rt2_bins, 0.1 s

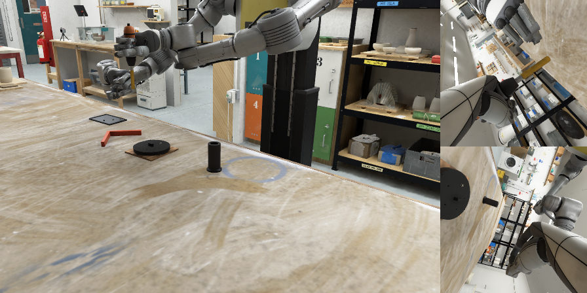R 691 -157 206, 80 55 -24, -51 83 20, 0, tips 19 45 122, 20 56 123, 7 49 67, -11 47 60. L 730 -58 348, 93 37 -7, -37 93 5, 0, tips 22 -64 115, 22 -41 73, 5 -40 73, -10 -37 66. Base. Camera 1307 857 457, -69 -63 -35, -67 74 1

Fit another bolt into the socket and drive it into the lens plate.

0 120 133 123 126 125 138 255 128 128 128 128 128 128 128 128 128 128 128 128 128 128 128 128 128 128 255 128 128 128 128 128 128 128 128 128 128 128 128 128 128 128
